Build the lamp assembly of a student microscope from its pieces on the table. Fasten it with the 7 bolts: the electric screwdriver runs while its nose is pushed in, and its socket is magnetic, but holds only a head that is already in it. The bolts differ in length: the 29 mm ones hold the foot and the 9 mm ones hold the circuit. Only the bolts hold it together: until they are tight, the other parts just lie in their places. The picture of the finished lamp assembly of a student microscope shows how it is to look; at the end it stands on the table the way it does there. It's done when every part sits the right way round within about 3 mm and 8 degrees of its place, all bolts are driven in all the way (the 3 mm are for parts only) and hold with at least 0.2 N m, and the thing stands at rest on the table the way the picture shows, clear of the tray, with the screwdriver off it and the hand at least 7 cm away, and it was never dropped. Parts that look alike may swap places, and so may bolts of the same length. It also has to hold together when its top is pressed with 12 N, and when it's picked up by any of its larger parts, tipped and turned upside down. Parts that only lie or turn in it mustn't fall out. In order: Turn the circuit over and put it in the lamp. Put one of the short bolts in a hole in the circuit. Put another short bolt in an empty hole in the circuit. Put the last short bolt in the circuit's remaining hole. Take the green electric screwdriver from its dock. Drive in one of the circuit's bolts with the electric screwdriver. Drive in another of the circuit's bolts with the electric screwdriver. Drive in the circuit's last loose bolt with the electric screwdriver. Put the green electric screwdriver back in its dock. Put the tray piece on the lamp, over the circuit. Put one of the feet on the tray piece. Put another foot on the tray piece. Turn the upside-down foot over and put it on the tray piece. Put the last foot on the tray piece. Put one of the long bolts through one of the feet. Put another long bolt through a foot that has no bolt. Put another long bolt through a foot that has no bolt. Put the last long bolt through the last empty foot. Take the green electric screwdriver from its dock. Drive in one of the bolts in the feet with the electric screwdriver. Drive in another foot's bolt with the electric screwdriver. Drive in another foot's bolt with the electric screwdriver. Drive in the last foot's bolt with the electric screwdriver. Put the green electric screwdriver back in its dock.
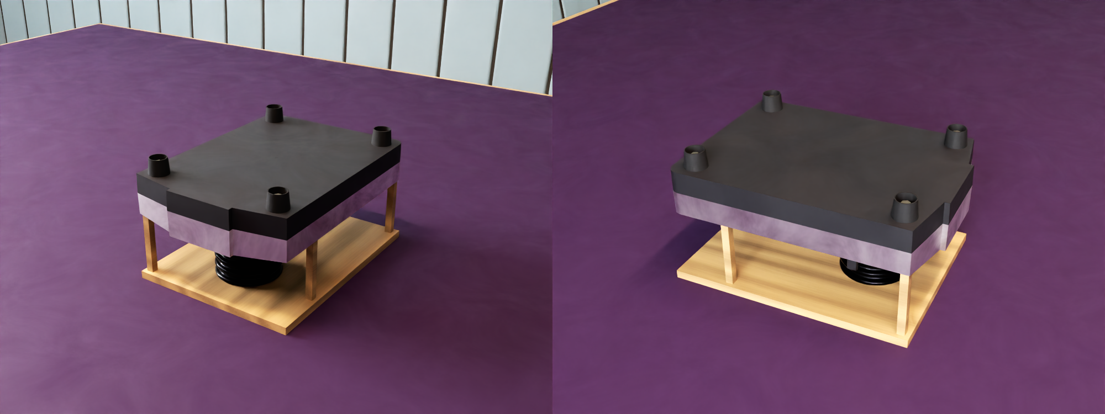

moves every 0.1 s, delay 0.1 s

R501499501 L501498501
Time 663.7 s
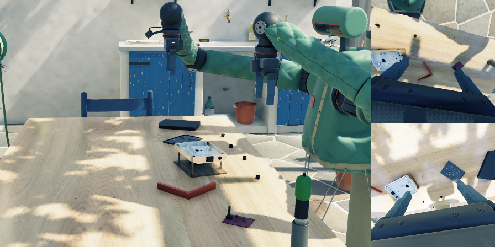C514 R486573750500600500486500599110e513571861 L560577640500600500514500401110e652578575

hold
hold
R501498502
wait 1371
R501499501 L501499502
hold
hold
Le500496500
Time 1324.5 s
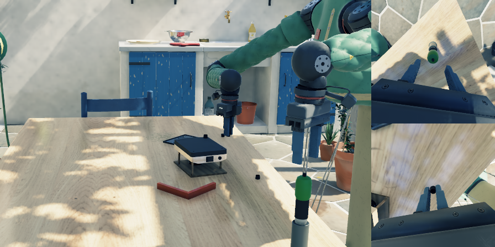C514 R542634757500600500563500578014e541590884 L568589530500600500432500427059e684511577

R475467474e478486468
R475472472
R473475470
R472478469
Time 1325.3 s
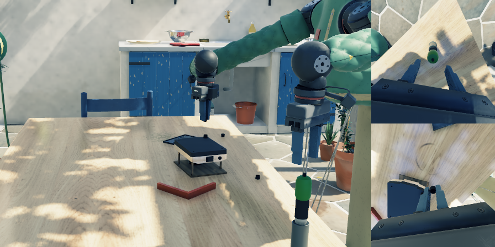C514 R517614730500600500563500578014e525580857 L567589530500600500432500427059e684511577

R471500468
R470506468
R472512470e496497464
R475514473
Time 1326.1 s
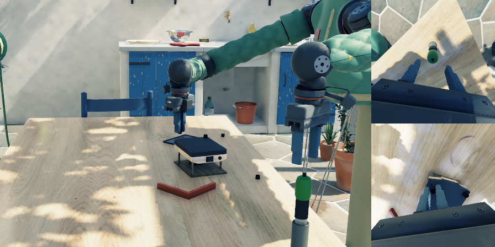C514 R495621709500600500563500578014e521577833 L567589530500600500432500427059e684511577

hold
hold
hold
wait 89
R501500501
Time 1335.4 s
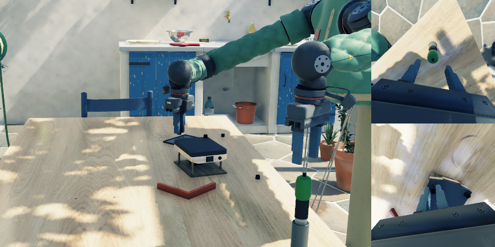C514 R495621708500600500563500578014e521577832 L567589530500600500432500427059e684511577

R501502501
R500504501
R500506501
R500507501
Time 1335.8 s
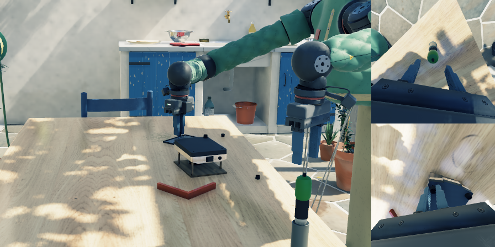C514 R495623708500600500563500578014e521578832 L567589530500600500432500427059e684511577

R500507501500500501500
R501505502
R502503502
R501501501
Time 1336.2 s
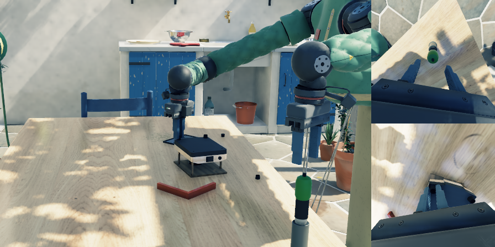C514 R495626708499600500563501578014e522579832 L567589530500600500432500427059e684511577

R501500501
hold
R501499501
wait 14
R501499501500500500509
hold
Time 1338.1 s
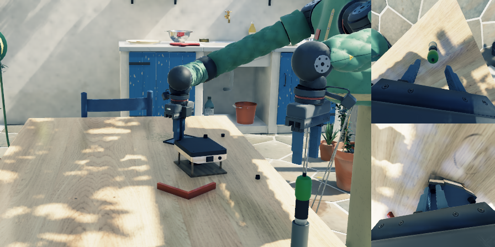C514 R495627708499600500563500578014e522580832 L567589530500600500432500427059e684511577

hold
hold
hold
R501497501
R501496501
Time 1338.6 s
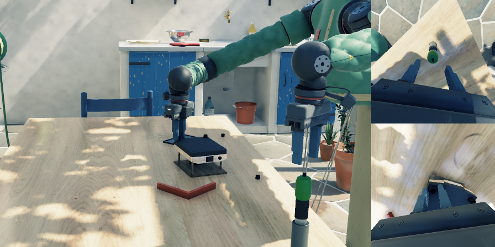C514 R495627708499600500563500578023e522580832 L567589530500600500432500427059e684511577

R500493501
R500489501
R501486501e496492493
R501485501
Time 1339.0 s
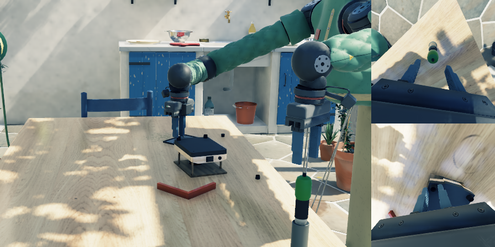C514 R495624708499600500563500578023e522579832 L567589530500600500432500427059e684511577

R500486501
R501489501
R501493501
hold
